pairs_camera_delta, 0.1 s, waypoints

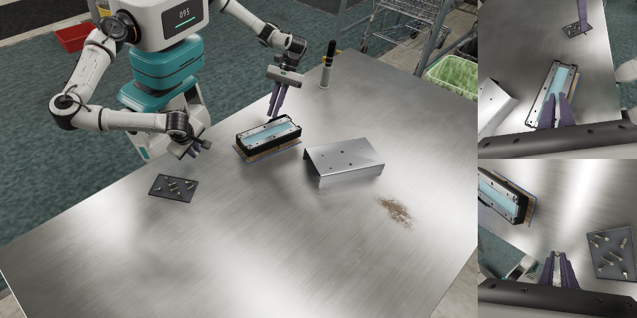R -153 -24 1304, 8 28 96, -60 78 -18, 13. L 124 -167 1397, -29 92 26, -85 -37 38, 10. Base. Camera 1745, 1 -71 -70

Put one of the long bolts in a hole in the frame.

R: position x=+62 y=-41 z=+17 rotation rx=-11.7 ry=+4.0 rz=-19.5 grip=-6 | L: position x=+0 y=+0 z=+0 | base forward=+0 left=+0 turn_left=+0.0
